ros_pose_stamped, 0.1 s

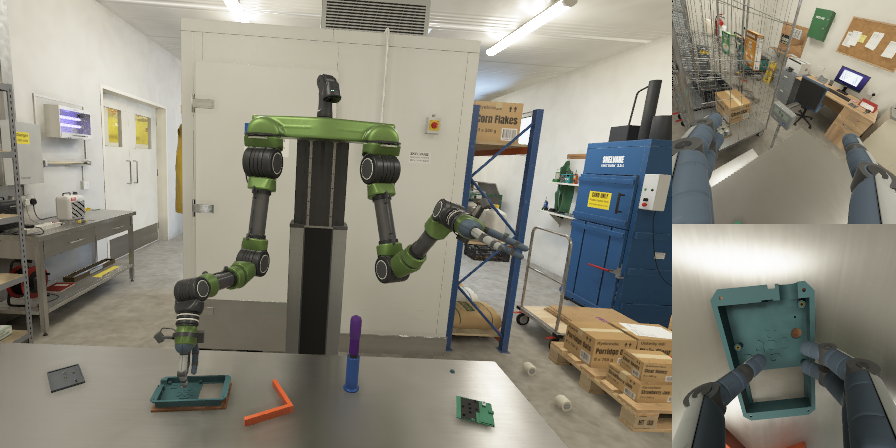R 526 -346 819, -4 0 -100, -99 -11 4, 37, tips 0 -28 146, 12 26 147, -12 26 147. L 637 464 1252, 75 60 -29, 66 -73 19, 126, tips 0 75 146, 12 -74 147, -12 -74 147. Base. Camera 1473 0 1433, -98 5 -17, 4 100 6
right_pose: {position: {x: 0.5262, y: -0.3456, z: 0.8194}, orientation: {x: 0.744, y: -0.668, z: -0.013, w: 0.013}}
right_gripper: {position: 0.0367}
right_thumb: {thumb_x: 0.0000, thumb_y: -0.0279, thumb_z: 0.1457}
right_index: {index_x: 0.0115, index_y: 0.0258, index_z: 0.1467}
right_middle: {middle_x: -0.0115, middle_y: 0.0259, middle_z: 0.1467}
left_pose: {position: {x: 0.6367, y: 0.4638, z: 1.2516}, orientation: {x: -0.727, y: -0.342, z: -0.579, w: 0.138}}
left_gripper: {position: 0.1261}
left_thumb: {thumb_x: 0.0000, thumb_y: 0.0745, thumb_z: 0.1459}
left_index: {index_x: 0.0115, index_y: -0.0741, index_z: 0.1465}
left_middle: {middle_x: -0.0115, middle_y: -0.0741, middle_z: 0.1465}
base: {forward: 0.0000, left: 0.0000, turn_left: 0.000}

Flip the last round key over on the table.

right_pose: {position: {x: 0.5269, y: -0.3454, z: 0.8232}, orientation: {x: 0.744, y: -0.667, z: -0.013, w: 0.014}}
right_gripper: {position: 0.0417}
right_thumb: {thumb_x: 0.0000, thumb_y: -0.0305, thumb_z: 0.1456}
right_index: {index_x: 0.0115, index_y: 0.0286, index_z: 0.1466}
right_middle: {middle_x: -0.0115, middle_y: 0.0286, middle_z: 0.1467}
left_pose: {position: {x: 0.6367, y: 0.4638, z: 1.2515}, orientation: {x: -0.728, y: -0.342, z: -0.578, w: 0.138}}
left_thumb: {thumb_x: 0.0000, thumb_y: 0.0752, thumb_z: 0.1454}
